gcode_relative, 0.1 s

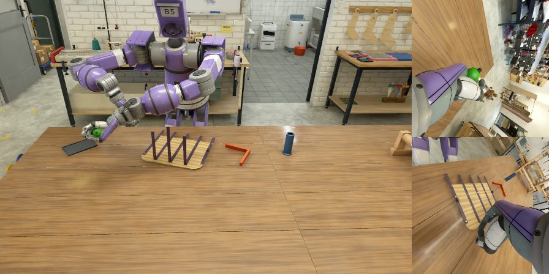R 414 -143 917, 29 -8 -95, -40 90 -20, 0, tips 17 39 106, 19 51 108, 6 45 64, -10 43 56. L 667 -209 1033, 40 -89 20, -57 -7 82, 0, tips 35 -65 102, 20 -39 66, 5 -38 66, -10 -36 60. Base. Camera 1486 408 1547, -85 -15 -50, -18 98 2

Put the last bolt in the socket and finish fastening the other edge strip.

T1 G91 G1 X5.6 Y-5.6 Z-1.2 A-2.2 B-1.4 C-1.6 S0.0
T2 G91 G1 X3.8 Y-0.5 Z-4.9 A-0.1 B1.0 C0.4 S0.0
